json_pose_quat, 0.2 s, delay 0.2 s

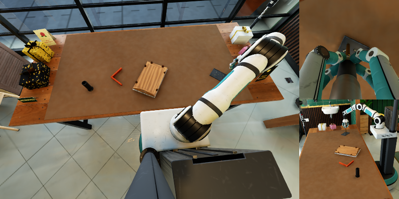R 491 -554 115, 1 1 -100, -34 94 0, 21, tips 0 -22 144, 17 -7 142, 10 13 141, -11 13 142, -20 -8 143. Base. Camera -1 178 837, 38 -4 -92, -10 -100 0
{"arm": {"position": [0.491, -0.554, 0.115], "rotation": [0.005, -0.175, 0.985, 0.003], "gripper": 0.021, "thumb": [0.000, -0.022, 0.144], "index": [0.017, -0.007, 0.142], "middle": [0.010, 0.013, 0.141], "ring": [-0.011, 0.013, 0.142], "little": [-0.020, -0.008, 0.143]}, "base": [0.000, 0.000, 0.000]}

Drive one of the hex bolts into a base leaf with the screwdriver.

{"arm": {"position": [0.491, -0.556, 0.115], "rotation": [0.005, -0.144, 0.989, 0.003], "gripper": 0.007, "thumb": [-0.003, -0.001, 0.131], "index": [-0.007, -0.007, 0.126], "middle": [0.002, 0.000, 0.130], "ring": [-0.002, -0.006, 0.128], "little": [0.011, -0.004, 0.121]}}
